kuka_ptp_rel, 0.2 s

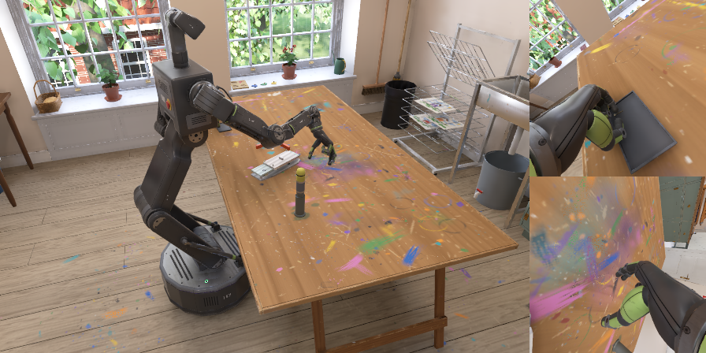R joints 47 12 -37 57 -3 -104 34, 538 -283 64, -54 -35 -76, 78 -55 -30, 86, tips 15 -4 124, 24 97 125, 7 98 125, -10 40 66, -21 39 59. L joints -15 13 19 113 -12 -77 64, 334 449 0, 13 -4 -99, -30 -95 0, 4, tips 18 -34 106, 18 -61 108, 6 -44 74, -10 -40 66, -21 -39 59. Torso joints 457. Base. Camera -438 -1491 980, 41 73 -55, 86 -50 -3

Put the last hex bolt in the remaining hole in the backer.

R: GRIP(86.5)
L: PTP_REL {A1 -0.01, A2 -0.11, A3 -0.09, A4 0.03, A5 -0.14, A6 0.00, A7 0.05}
L: GRIP(3.7)
